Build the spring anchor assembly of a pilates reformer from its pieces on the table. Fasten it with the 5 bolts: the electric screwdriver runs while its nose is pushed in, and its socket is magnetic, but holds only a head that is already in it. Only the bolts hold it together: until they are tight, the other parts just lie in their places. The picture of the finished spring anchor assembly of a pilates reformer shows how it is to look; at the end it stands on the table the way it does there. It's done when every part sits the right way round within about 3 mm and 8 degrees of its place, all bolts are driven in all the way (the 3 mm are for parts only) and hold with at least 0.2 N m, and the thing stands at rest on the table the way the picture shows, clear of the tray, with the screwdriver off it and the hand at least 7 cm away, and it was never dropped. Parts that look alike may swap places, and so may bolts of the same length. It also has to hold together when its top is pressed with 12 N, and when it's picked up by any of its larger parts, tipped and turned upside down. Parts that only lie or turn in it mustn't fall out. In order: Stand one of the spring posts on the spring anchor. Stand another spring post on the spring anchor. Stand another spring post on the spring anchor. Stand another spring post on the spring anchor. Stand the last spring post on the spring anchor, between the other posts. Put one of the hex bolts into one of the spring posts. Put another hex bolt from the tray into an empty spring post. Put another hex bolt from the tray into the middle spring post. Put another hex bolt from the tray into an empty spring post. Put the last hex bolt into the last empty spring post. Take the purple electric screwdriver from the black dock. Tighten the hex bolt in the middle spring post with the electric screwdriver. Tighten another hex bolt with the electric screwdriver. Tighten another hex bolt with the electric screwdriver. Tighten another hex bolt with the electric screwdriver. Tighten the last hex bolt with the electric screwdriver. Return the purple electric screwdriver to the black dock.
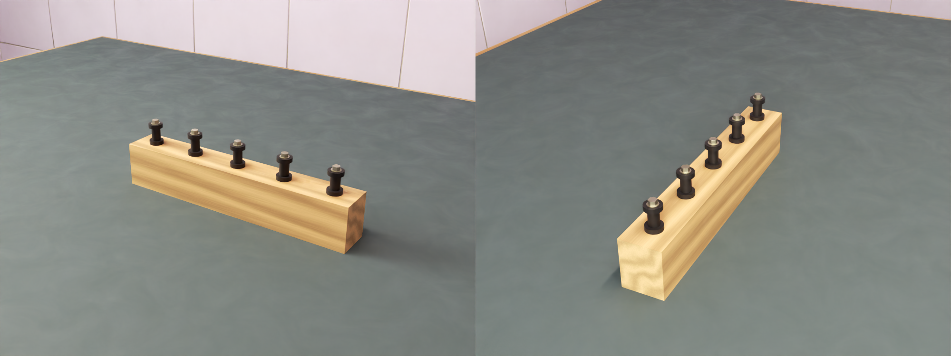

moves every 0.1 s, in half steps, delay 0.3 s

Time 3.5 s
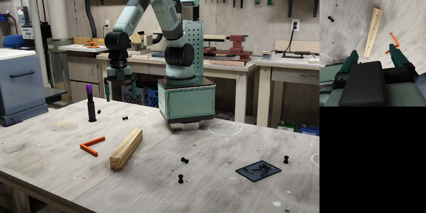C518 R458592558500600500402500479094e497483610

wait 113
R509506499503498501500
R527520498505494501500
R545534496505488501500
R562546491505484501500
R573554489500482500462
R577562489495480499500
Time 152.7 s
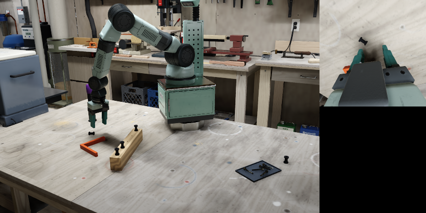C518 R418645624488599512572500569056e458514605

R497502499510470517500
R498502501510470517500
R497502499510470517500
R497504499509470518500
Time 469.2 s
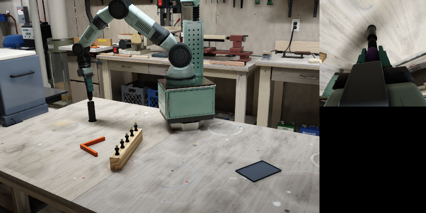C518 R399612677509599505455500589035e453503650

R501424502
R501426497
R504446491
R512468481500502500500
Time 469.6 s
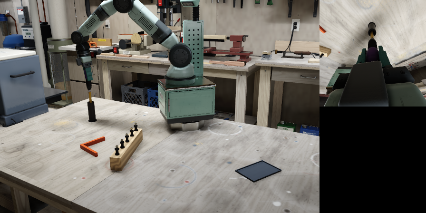C518 R399595677509599505455500589035e459496649

R525484464500506500500
R540490446500510500500
R548492429500512500500
R554490419498514501500
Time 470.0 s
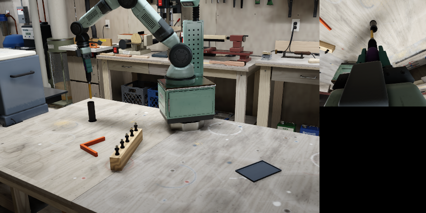C518 R401585673509599504456500590035e465491648

R554492416498514501500
R553494417498514501500
R552498420500516500500
R554502416500516500500
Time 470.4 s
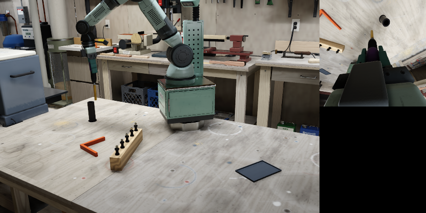C518 R412583658509600503465500594035e475484642

R554504419500514500500
R551504422498514501500
R550502421498516501500
R549498419500516500500
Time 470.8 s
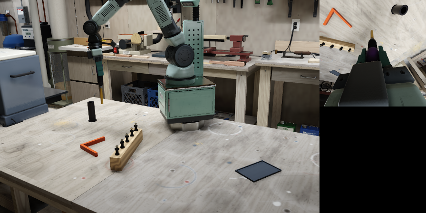C518 R424583639508600502476500597035e486479637

R549498414499516498500
R548498413499516498500
R543498413500516500500
R542498414500516500500
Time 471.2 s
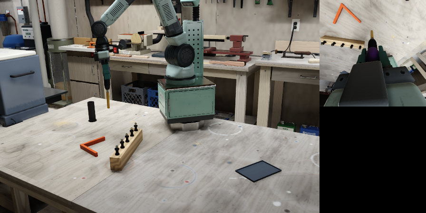C518 R436584622508600501487500599035e495476633

R543500413499516498500
R544502415499516498500
R541504417499516498500
R541506410499516498500
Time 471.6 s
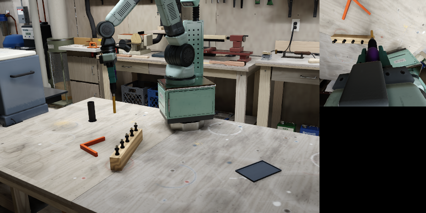C518 R446584602508600500500500600035e500475630

R539510413499516498500
R537516417499514498500
R532520429499512498500
R524520443500510500500
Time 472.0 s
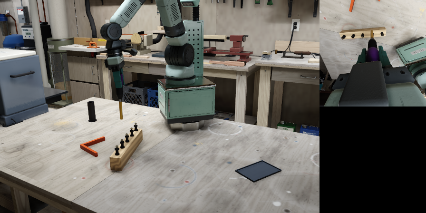C518 R454585586509600499511500599035e502476623

R513522464500506500500
R503522486
R501516497497502499500
hold
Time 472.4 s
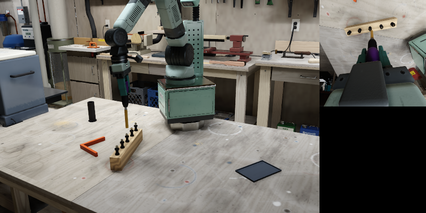C518 R462590569510599498521499598035e502479615

R498498501500500500500
hold
hold
hold
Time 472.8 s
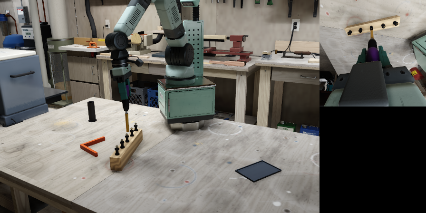C518 R462593568510599497522500598035e501481612

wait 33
R499500498
R495502499
R493506500
R494508501
R497508499
R500506500
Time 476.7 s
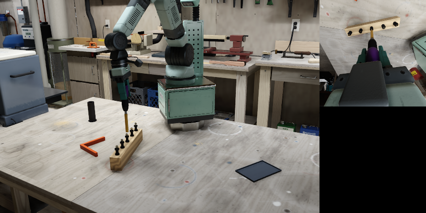C518 R461593568510599498522500598035e500481612

R500504500
R500504500
R500506500
R500508500
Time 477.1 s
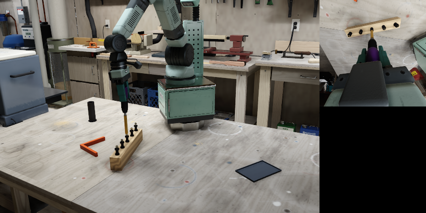C518 R461595568510599498522500598035e499482611

R502508499
R502508499
hold
hold
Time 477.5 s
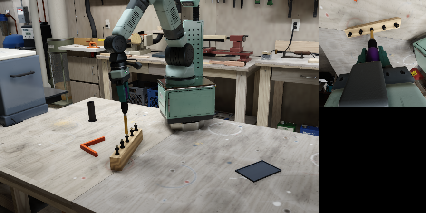C518 R461596568511599498522500598035e499482610

R501500502
hold
hold
hold
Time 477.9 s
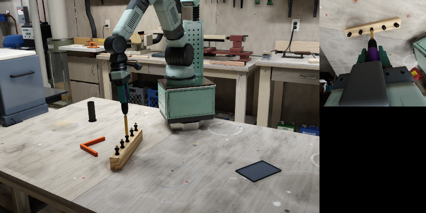C518 R461596568511599498522500598035e499482610

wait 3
R501500497
hold
R502500499
R503500501
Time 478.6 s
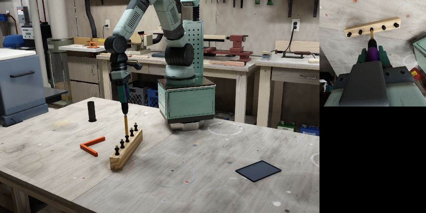C518 R461596568510599498522500598035e499482610

hold
R501500502
R499498503
hold
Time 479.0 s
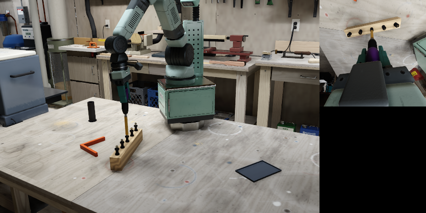C518 R461596568510599498522500598035e499482610

R498500501
R496500500
R496500498
hold
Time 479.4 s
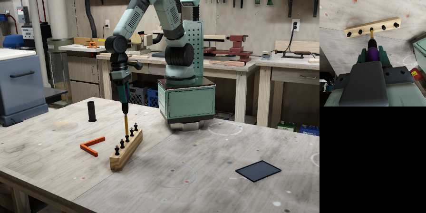C518 R461596568510599498522500598035e499482611

hold
R501500497
R502500496
hold
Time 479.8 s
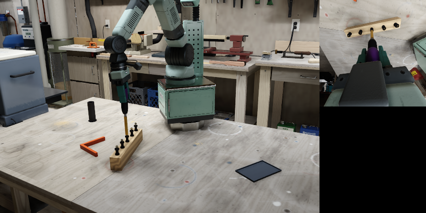C518 R461596568511599498522500598035e499482610

R503500501
R503500501
hold
R498500501
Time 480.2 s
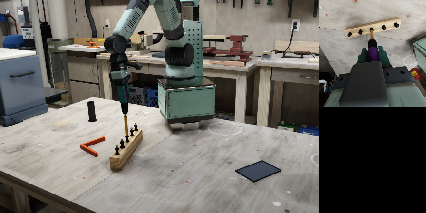C518 R461596568510599498522500598035e499482610

hold
hold
hold
hold
